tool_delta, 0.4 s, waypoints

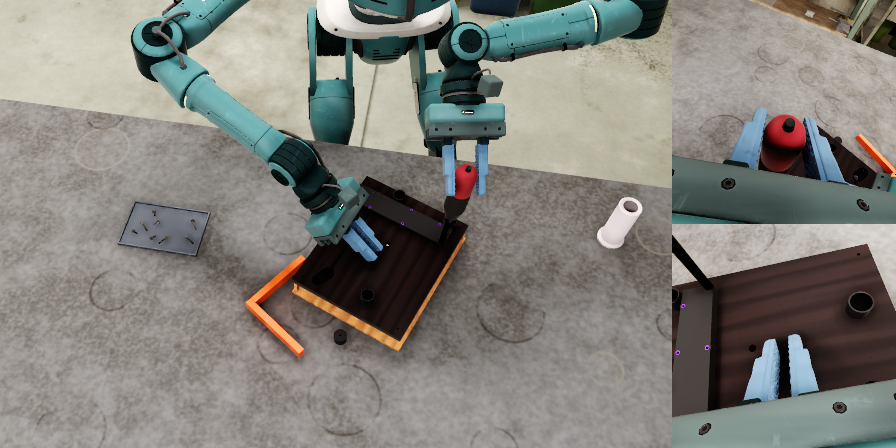R 65 1004 593, 62 70 -36, -49 -1 -87, 11. L 195 817 589, 2 52 -86, -100 -1 -3, 34. Base. Camera 1830, 0 84 54, 100 0 0

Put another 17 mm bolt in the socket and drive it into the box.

R478498516501493501500 L502487505503500501476
